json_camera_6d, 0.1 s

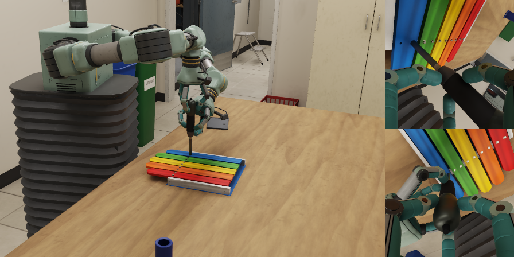R -9 -71 1547, -2 94 33, -99 3 -15, 28, tips 0 -25 144, 16 11 142, -20 9 143. L -8 7 1579, -40 78 -47, 63 -14 -77, 32, tips 0 27 133, 19 -9 130, -20 -13 131. Base. Camera 1421, 2 -94 -34
{"right": {"position": [-0.009, -0.071, 1.547], "rotation": [0.152, 0.329, -0.932, -0.988, 0.029, -0.151], "gripper": 0.028, "thumb": [0.000, -0.025, 0.144], "index": [0.016, 0.011, 0.142], "middle": [-0.020, 0.009, 0.143]}, "left": {"position": [-0.008, 0.007, 1.579], "rotation": [0.664, 0.605, 0.439, 0.629, -0.135, -0.765], "gripper": 0.032, "thumb": [0.000, 0.027, 0.133], "index": [0.019, -0.009, 0.130], "middle": [-0.020, -0.013, 0.131]}, "base": [0.000, 0.000, 0.000]}

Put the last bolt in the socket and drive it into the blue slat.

{"right": {"position": [-0.009, -0.069, 1.548], "rotation": [0.150, 0.328, -0.933, -0.988, 0.024, -0.150], "gripper": 0.013, "thumb": [0.000, -0.009, 0.137], "index": [0.004, 0.003, 0.136], "middle": [-0.005, -0.005, 0.133]}, "left": {"position": [-0.009, 0.023, 1.582], "rotation": [0.663, 0.604, 0.441, 0.631, -0.134, -0.764], "gripper": 0.044, "thumb": [0.000, 0.033, 0.134], "index": [0.028, -0.014, 0.135], "middle": [-0.030, -0.018, 0.136]}, "base": [0.000, 0.000, 0.000]}
